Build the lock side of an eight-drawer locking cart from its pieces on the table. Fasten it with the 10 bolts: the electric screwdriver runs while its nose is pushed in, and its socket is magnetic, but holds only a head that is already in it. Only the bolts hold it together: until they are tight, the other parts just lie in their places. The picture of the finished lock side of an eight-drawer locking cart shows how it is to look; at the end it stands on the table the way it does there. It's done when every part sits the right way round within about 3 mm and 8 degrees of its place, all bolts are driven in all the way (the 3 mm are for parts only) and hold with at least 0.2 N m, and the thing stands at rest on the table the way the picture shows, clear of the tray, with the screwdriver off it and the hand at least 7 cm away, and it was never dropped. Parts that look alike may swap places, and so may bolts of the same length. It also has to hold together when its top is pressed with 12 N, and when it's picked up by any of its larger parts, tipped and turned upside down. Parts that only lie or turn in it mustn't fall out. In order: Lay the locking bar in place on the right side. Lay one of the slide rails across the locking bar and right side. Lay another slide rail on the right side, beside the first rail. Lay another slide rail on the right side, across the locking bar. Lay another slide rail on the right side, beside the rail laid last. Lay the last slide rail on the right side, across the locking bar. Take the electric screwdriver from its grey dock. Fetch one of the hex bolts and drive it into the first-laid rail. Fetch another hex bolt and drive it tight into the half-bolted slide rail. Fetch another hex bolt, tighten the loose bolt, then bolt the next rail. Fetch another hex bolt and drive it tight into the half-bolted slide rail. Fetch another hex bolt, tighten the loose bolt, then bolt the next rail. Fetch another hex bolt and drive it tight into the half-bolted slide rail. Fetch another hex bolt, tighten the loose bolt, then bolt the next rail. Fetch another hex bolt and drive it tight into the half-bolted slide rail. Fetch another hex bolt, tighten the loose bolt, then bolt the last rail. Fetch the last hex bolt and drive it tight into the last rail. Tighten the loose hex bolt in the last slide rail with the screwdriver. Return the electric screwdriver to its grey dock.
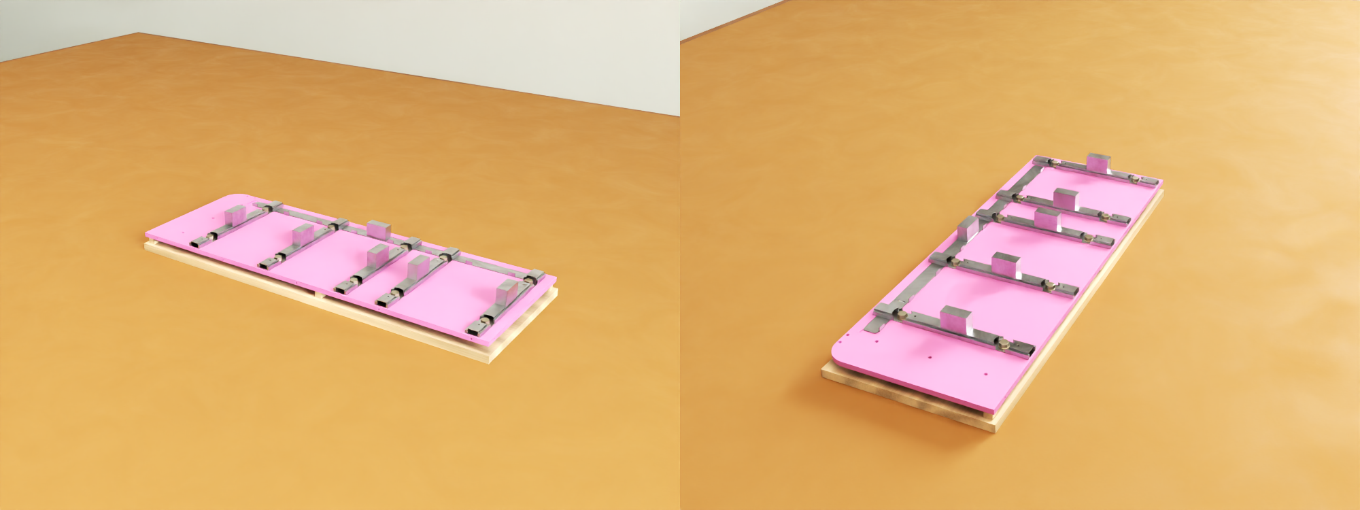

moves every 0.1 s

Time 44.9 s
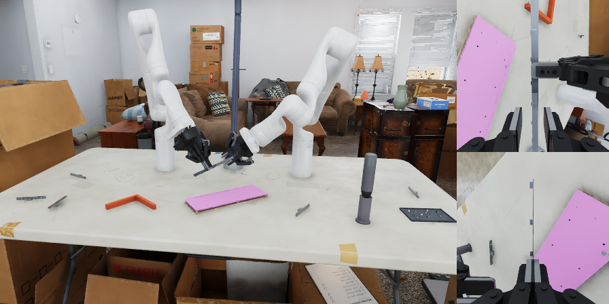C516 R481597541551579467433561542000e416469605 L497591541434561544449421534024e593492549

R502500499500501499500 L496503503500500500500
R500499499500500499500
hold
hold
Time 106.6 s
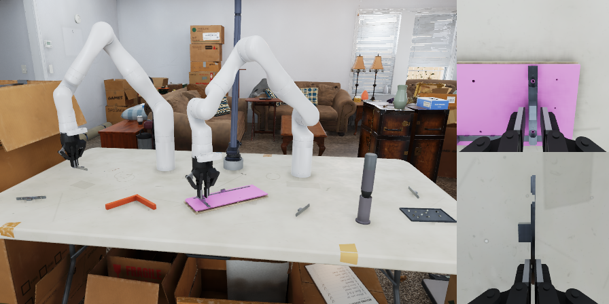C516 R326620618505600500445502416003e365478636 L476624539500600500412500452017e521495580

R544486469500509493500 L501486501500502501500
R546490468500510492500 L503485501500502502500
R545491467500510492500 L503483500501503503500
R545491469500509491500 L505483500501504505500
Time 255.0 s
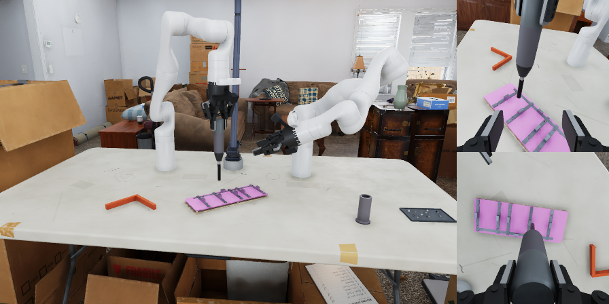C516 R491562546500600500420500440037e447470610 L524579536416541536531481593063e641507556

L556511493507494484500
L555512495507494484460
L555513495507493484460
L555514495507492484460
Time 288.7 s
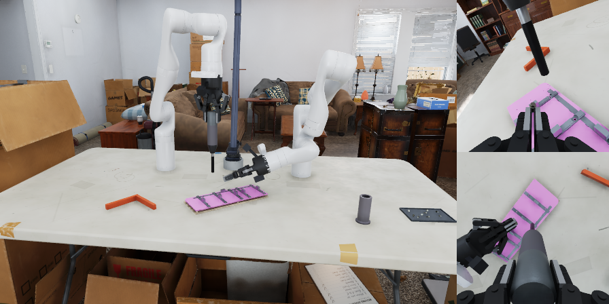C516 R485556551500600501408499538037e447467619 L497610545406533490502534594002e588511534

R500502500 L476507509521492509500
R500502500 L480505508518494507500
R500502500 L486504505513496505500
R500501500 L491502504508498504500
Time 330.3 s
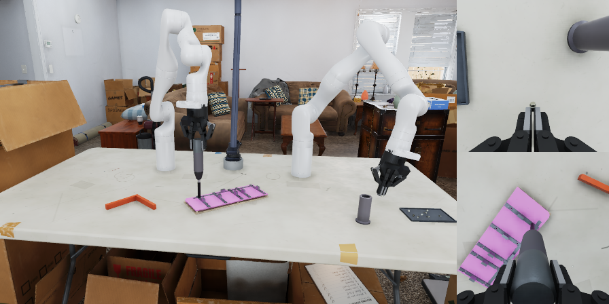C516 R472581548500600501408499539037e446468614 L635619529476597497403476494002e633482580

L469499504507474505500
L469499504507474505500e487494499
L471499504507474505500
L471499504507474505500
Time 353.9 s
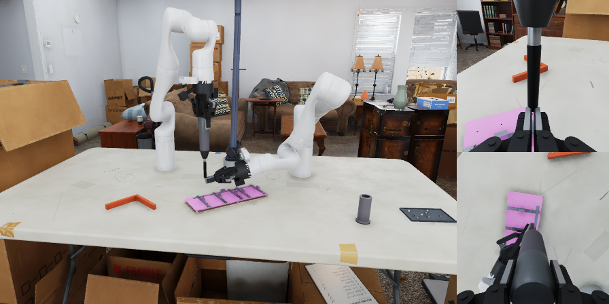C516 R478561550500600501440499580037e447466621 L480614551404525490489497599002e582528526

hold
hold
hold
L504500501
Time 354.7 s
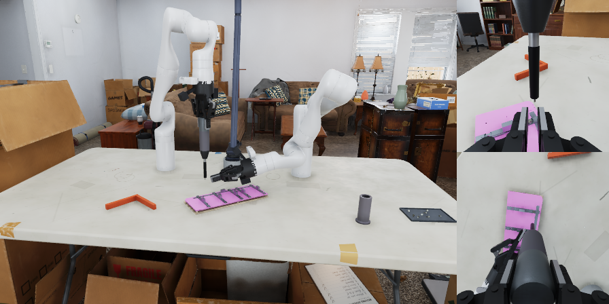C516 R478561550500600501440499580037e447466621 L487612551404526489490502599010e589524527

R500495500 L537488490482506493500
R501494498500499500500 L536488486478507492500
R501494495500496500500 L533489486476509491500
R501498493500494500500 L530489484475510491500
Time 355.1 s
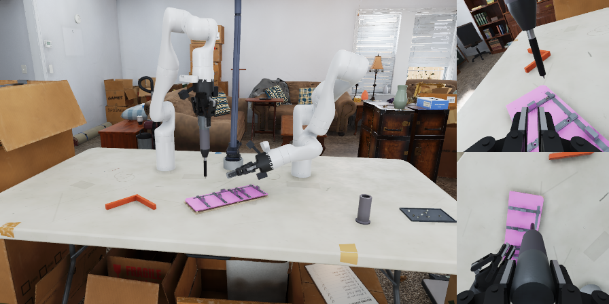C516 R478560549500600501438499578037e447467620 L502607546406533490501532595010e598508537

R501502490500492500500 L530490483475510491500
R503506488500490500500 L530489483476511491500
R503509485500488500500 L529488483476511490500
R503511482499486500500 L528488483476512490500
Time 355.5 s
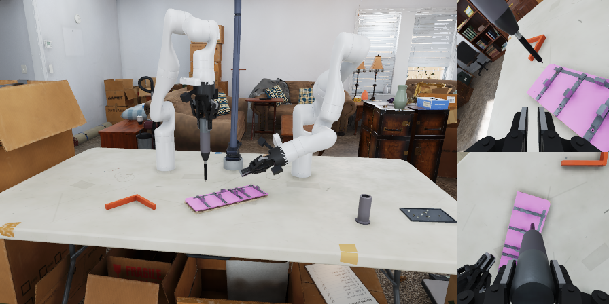C516 R479562544500600501427499569037e449469615 L514602539409541490520562576010e603493549

R502513481499485500500 L527490484476512491500
R502513481500485500500 L528490484477513491500
R503512483500485499500 L528490484477513491500
R502513485500487500500 L529490484478514491500
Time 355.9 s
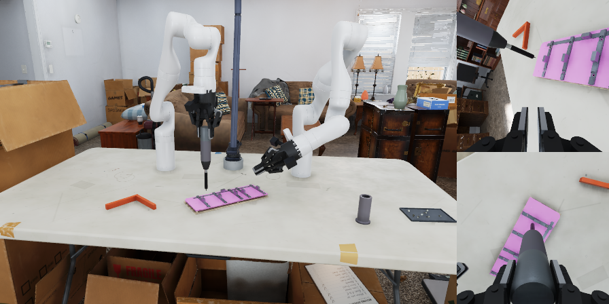C516 R480568537500600502414499551037e451472608 L526598533414549490540579546010e605484560

R502512487499490500500 L530490485478514491500
R501513491500493500500 L529490486478515491500
R501512494500495499500 L528491487478515491500
R501512497500497500500 L528492487479516491500
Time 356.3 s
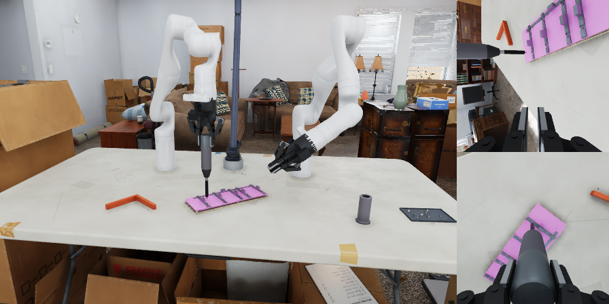C516 R480573533500600501409499541037e452475603 L537595528418556491555583514010e606478568

R500511498 L529493487480516491500
R499508499500499500500 L529494488480517491500
R499505500 L528495489480517492500
R499502500 L530496489480517492500
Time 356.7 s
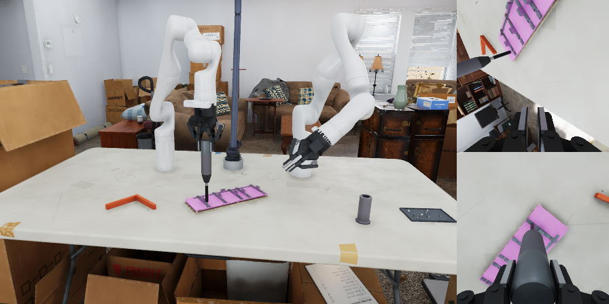C516 R480578532500600501408499539037e453476602 L549592523423563492563574476010e607476572

L530497490481518491500
L531497491481518491500
L531499492481519492500e511500506
L531500493482519492500
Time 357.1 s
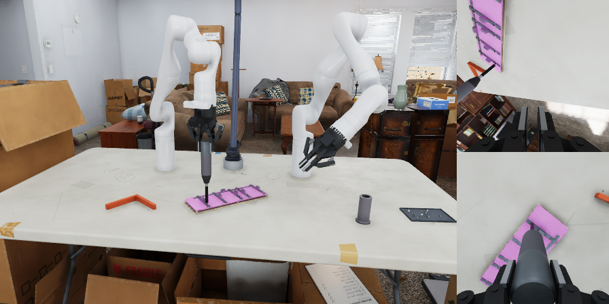C516 R480578532500600501408499539037e453476602 L564591518430571492558551437010e610475575

L531502493483520492500
L531502493483520492500
L532503494483520492500
L531501495483520492500
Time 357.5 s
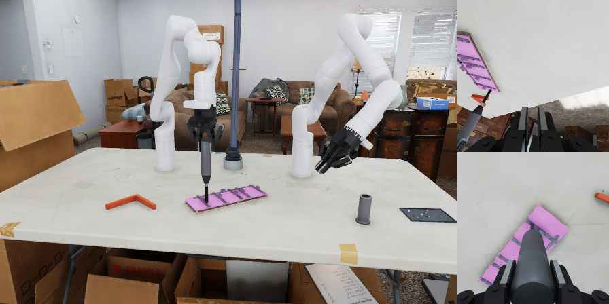C516 R480578532500600501408499539037e453476602 L577592515436576493540526412010e615476575

L532502495484521491500
L531503496485521491500
L531504497485522492500
L531505497485522492500
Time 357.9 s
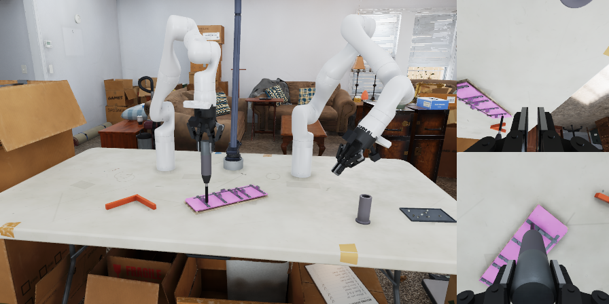C516 R480578532500600501408499539037e453476602 L590593513443582493512500401010e619477576

L532507498486522492500
L532507499487523492500
L533507500487523492500
L532506500487523493500e516505503
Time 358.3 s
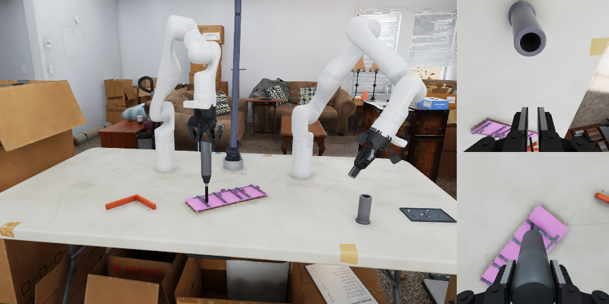C516 R480578532500600501408499539037e453476602 L604595512450586494478481404010e624479576

L532508500488523492500
L533509500489524492500
L532509501489524493500
L533510502489524493500
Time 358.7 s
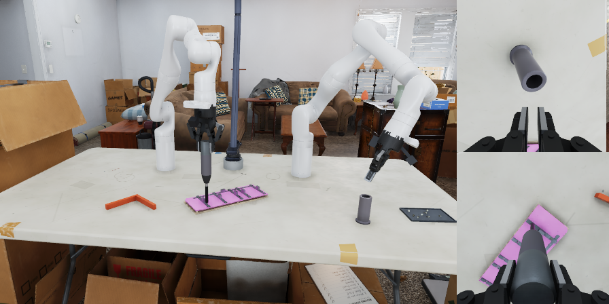C516 R480578532500600501408499539037e453476602 L618599512457590495445470422010e630482577

L532510501490524492500
L531510500491525492500
L533510501491525493500
L533509502491525493500
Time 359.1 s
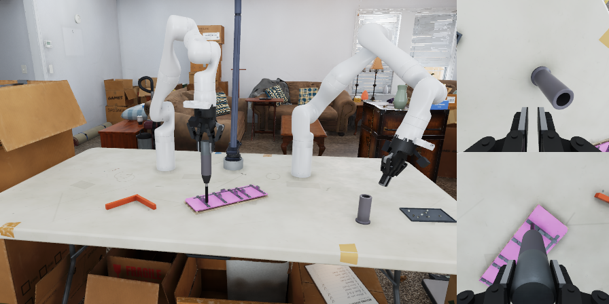C516 R480578532500600501408499539037e453476602 L631603512465594496418468452010e636485577

L533509503492525493500
L532509502493526493500e516509503
L533510502493526493500
L531511502494526493500
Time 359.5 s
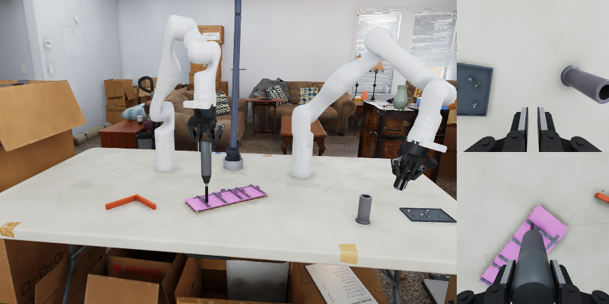C516 R480578532500600501408499539037e453476602 L645607513473596497404473490010e643489579

L531510501494526493500
L532510500495526493500
L533510501495526493500
L532511502496526493500
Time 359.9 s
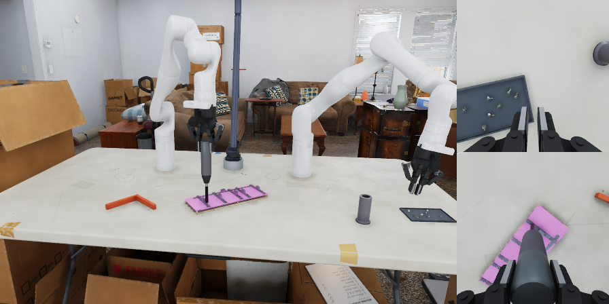C516 R480578532500600501408499539037e453476602 L658611513482598498406483529010e648493579

L533510502497526493500
L532509501498527493500
L533509502498527493500
L533512503498527494500
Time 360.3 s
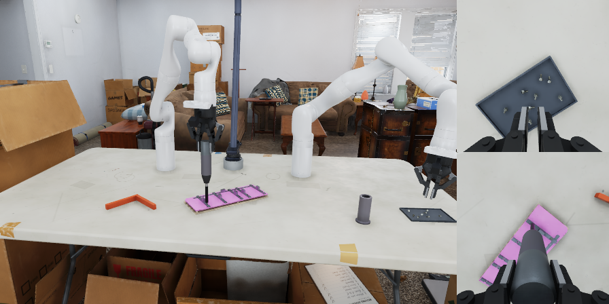C516 R480578532500600501408499539037e453476602 L670615513490599499420492559010e653498579

L531514503499526494500
L528516503500522495500
L522516501500518496500
L514516500500512497500
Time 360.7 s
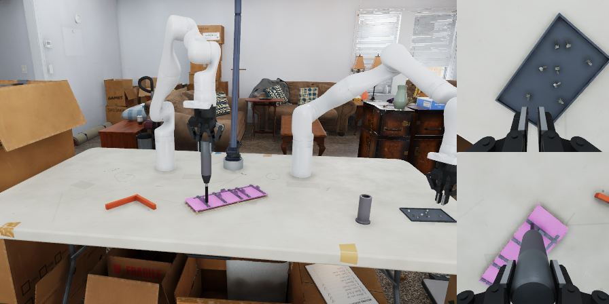C516 R480578532500600501408499539037e453476602 L683622514497600500448498585010e659504579

L506515500500506498500
L501510501
hold
L500500500
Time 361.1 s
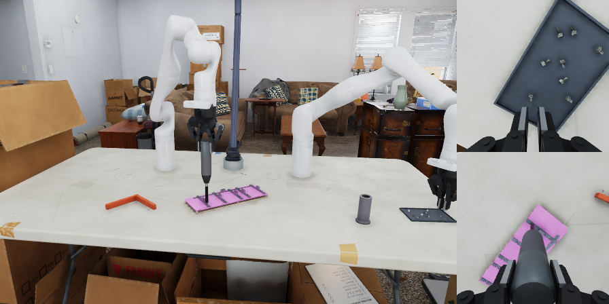C516 R480578532500600501408499539037e453476602 L684626515499600501452499588010e660507578

hold
hold
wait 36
L500501500
R501500500 L500504499
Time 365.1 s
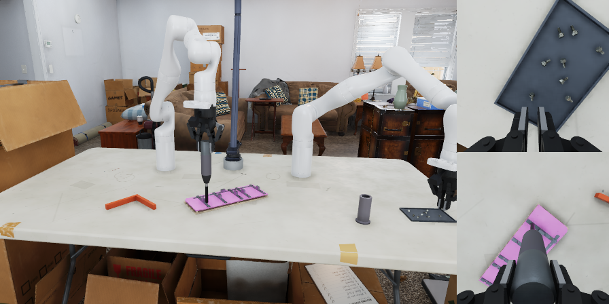C516 R480578532500600501408499539037e453476602 L684626515499600500452499588010e660506578

R501501500 L500508499
R501502500 L500512500
R500501500 L500513500e505506500
R500500500 L499512500
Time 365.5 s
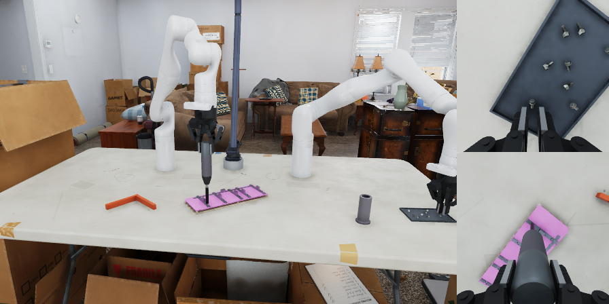C516 R481580532500600501408499539037e453476601 L684631514499600501452499588010e661509577

R500500500 L500509500499500499500
hold
R500499500 L500501501500500500500
hold
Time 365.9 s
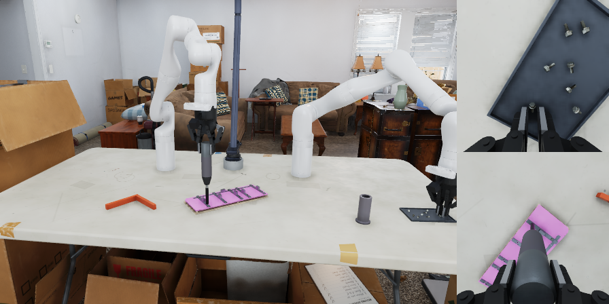C516 R481580532500600501408499539037e453476601 L684632515500600500452500588010e662510577

L500501500
hold
hold
hold
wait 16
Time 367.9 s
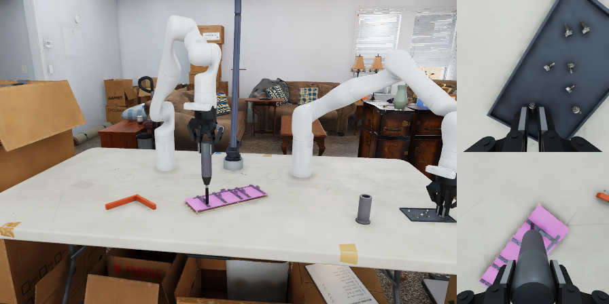C516 R481580532500600501408499539037e453476601 L684632515500600500452500588010e662510577

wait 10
L500501500500500500495
R500499500 L500501500500500500495
hold
hold
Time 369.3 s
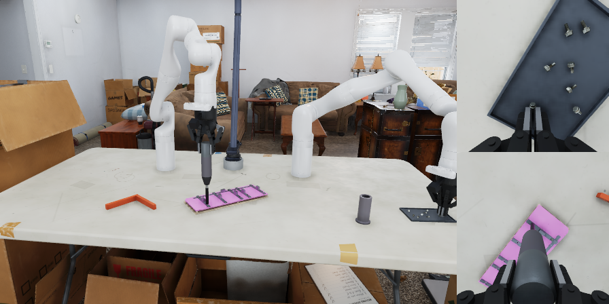C516 R481580532500600501408499539037e453476601 L684632514500600500452500588002e662510577

R500499500
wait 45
R500499500
hold
R500500501
R500501501
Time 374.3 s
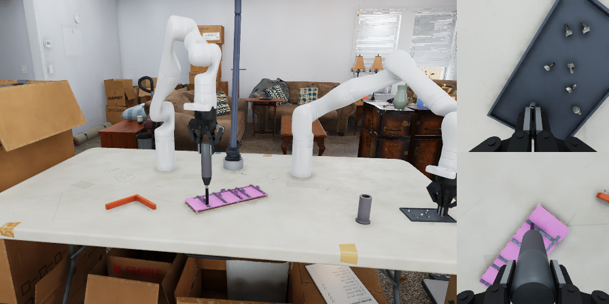C516 R481580532500600501408499539037e453476601 L684632515500600500452500588002e662510577

hold
hold
hold
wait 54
R501502500 L500497500
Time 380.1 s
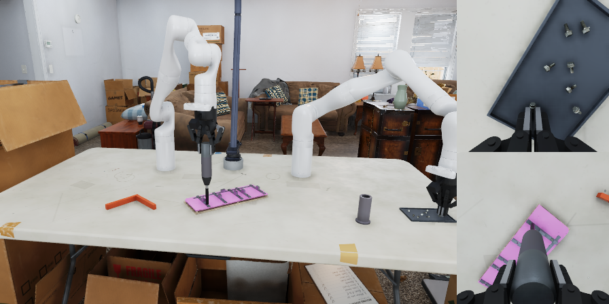C516 R481580533500600501408500539037e453476602 L684632515500600500452500588002e662510577

R500503500 L500491500
R500504500 L497481499500497500500
R500505500 L493472500500493501500
R500506500 L485471502500486502500
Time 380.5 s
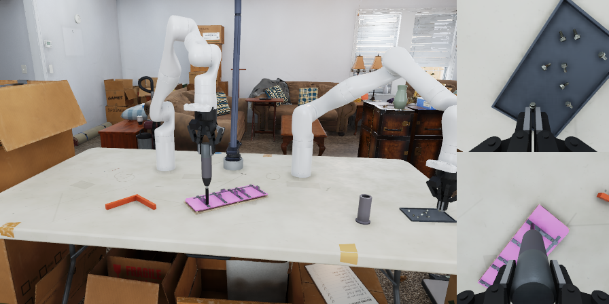C516 R481581532500600501408499539037e453476601 L684627515499600500449499586002e660506578

R500506500 L477474504500479503500
R500505500 L472479505500475504500
L471483506501474505500
L472486507502473505500
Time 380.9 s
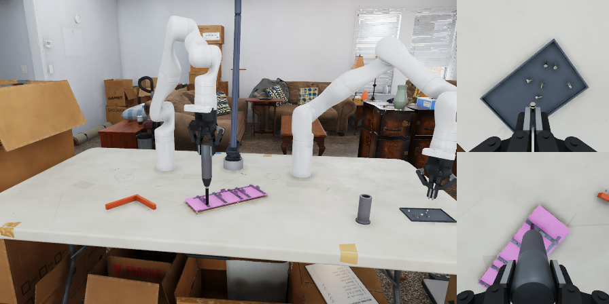C516 R481581532500600501408499539037e454476601 L673616517494600499423496563002e653496581

L471488507502473505500
L471487506502473504500
L471488507502473505500
L470489506503474505500
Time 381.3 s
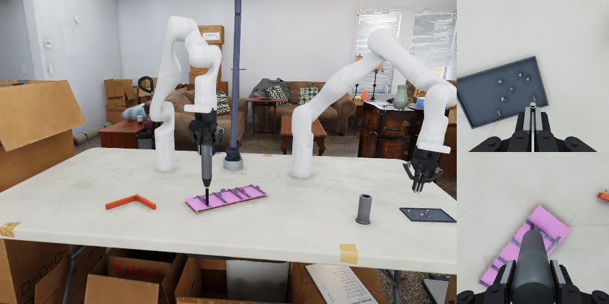C516 R481582532500600501408499539037e454476601 L660611519488599498405489528002e645489583

L472491507503474505500e486487505
L470492506504474505500
R499504500 L472492506504473505500
L471493506504473505500
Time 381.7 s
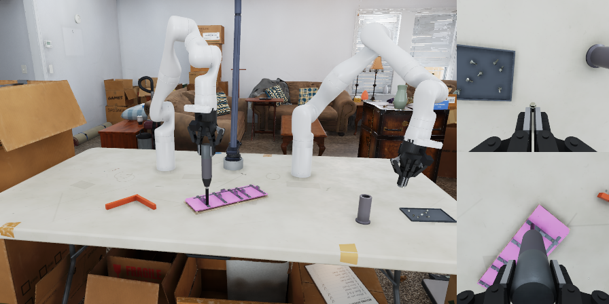C516 R481582532500600501408499539037e454476601 L649608522482598497402482490002e639483584

L471496507505474505500
L470498506506474505500
R500505501 L472498505506474505500
L472498505506474505500
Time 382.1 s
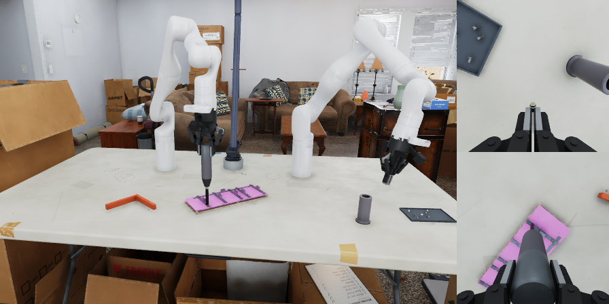C516 R481582532500600501408499539037e453476601 L638606525477597497413478456002e632479584

L472498506506474505500
L470499506507475505500
L470499506507475505500
L469500507507475506500e489494502
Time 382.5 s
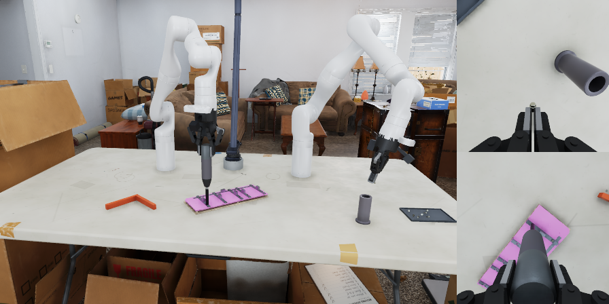C516 R481582532500600501408499539037e454476601 L626606528471596496437478425002e625476584

L471500508508474505500
L471501508509475505500
R500505501 L471501507509475506500
L472501507509475506500
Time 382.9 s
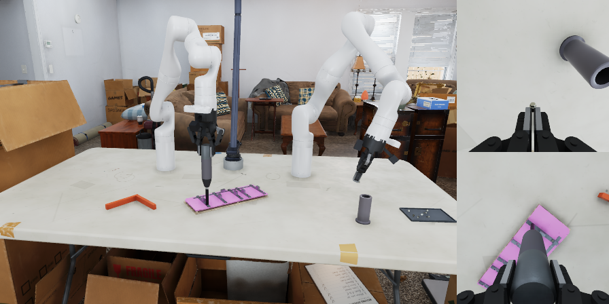C516 R481582532500600501408499539037e454476601 L612606532465594496475486404002e620474584

R500505500 L471501506509475505500
L470502506510476505500
L471502506510475505500
L471503506510475506500
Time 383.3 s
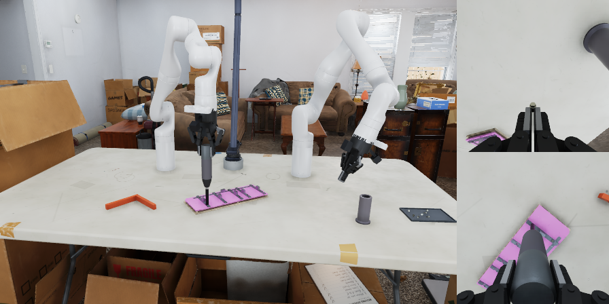C516 R481582532500600501408499538037e454477601 L602607534460592495507498400002e615472584

L471503506511476506500
L471504506511476506500e494500497
L470505506512476506500
L470505506512477506500
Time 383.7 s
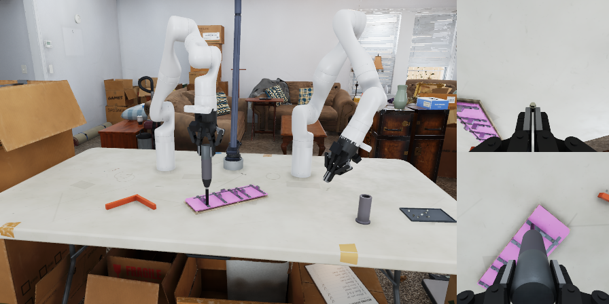C516 R481582532500600501408499539037e454476601 L588609537454589494545518413002e611472582

L471504506512477506500
L471503507513477506500
L470503506513477506500
L470504506513477506500
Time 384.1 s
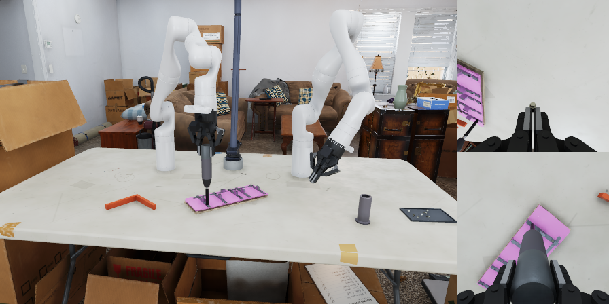C516 R481582532500600501408499539037e454476601 L575610540449586494569537437002e607472580

L471504506514477506500
L471503506514478506500
L471503506514478506500
L471503506514478506500
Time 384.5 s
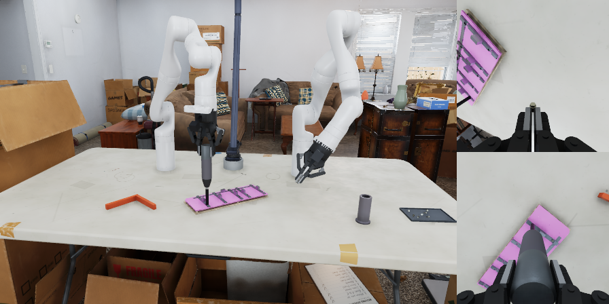C516 R481582532500600501408499539037e454476601 L562612543444582494580553472002e604473576

L471503506515478506500e497504492
L471503506515479507500
L471504506516479507500
L471503507516479506500
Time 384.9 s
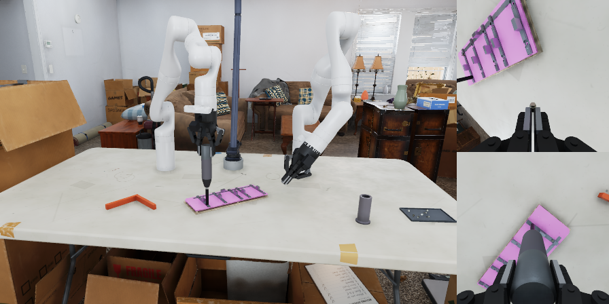C516 R481582532500600501408499539037e454476601 L550613545439579494578562511002e602475572

L471503506516479506500
L472503506516479506500
L471503506517480507500
L471502507517480507500
